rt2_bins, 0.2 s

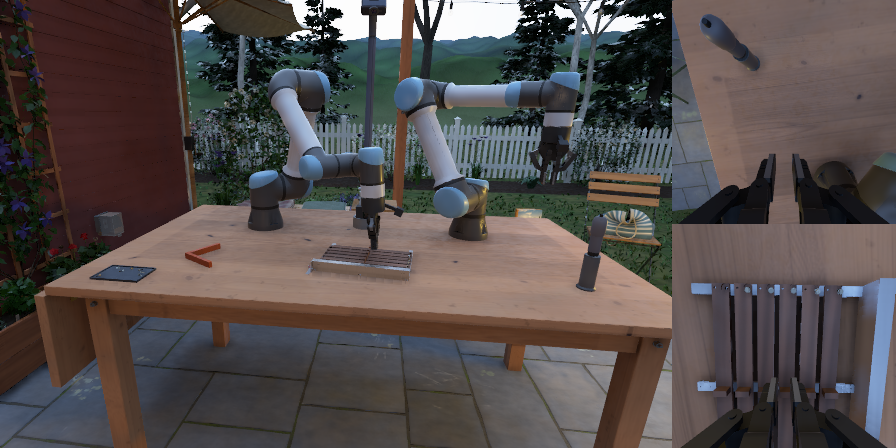R 403 47 73, 1 8 -100, 99 -11 0, 13. L 338 573 290, -1 0 -100, -13 -99 0, 18. Camera 1563 51 470, -95 -11 -28, -11 99 1

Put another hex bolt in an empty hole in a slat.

0 138 93 128 140 128 130 216 128 128 128 128 128 128 202
